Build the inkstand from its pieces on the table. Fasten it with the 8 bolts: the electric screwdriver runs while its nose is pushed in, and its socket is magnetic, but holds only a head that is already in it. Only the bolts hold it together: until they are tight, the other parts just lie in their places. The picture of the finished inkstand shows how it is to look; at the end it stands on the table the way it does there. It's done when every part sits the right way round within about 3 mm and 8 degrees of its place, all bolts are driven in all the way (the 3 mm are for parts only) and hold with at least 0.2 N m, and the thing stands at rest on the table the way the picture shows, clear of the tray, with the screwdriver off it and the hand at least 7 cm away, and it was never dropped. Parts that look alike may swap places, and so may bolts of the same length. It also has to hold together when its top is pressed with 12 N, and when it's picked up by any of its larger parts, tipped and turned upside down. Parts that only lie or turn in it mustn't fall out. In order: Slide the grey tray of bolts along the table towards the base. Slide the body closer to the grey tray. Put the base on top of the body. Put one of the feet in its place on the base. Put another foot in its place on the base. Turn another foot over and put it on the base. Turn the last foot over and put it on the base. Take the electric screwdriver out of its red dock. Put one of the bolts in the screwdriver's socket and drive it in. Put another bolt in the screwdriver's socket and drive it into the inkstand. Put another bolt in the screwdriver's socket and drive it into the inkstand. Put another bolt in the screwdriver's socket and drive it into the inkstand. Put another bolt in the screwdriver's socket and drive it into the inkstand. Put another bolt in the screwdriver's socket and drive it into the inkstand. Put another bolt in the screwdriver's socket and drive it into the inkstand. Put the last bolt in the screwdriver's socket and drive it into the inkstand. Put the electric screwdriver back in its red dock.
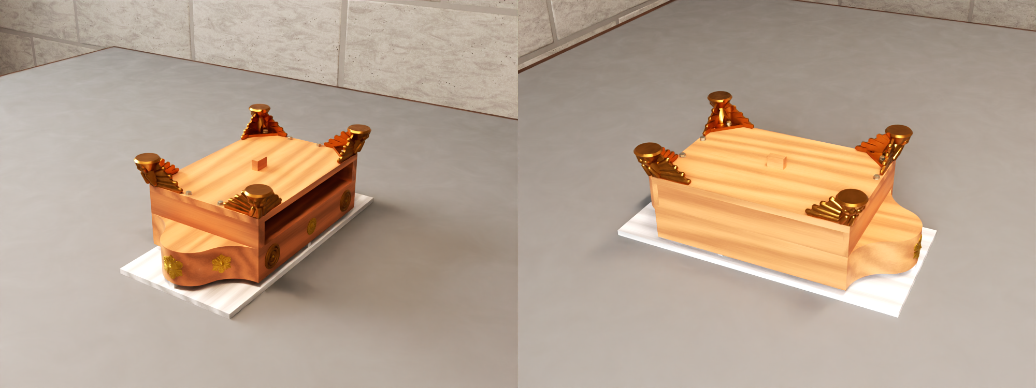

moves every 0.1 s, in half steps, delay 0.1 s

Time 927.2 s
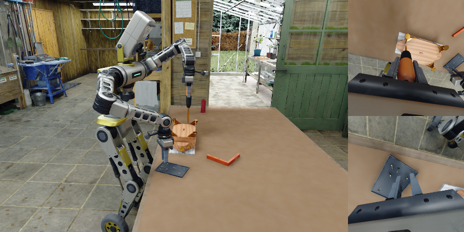C519 R489652524500600501463500593021e425569502 L523592617500600499493499400034e512519687

hold
hold
hold
hold
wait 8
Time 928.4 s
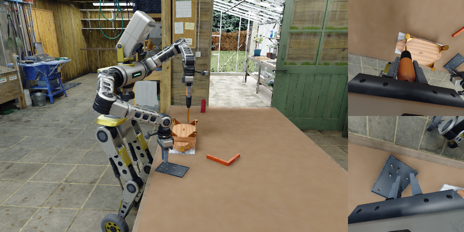C519 R489652524500600501463500593021e425569502 L523592617500600499493499400034e512519687

hold
hold
hold
hold
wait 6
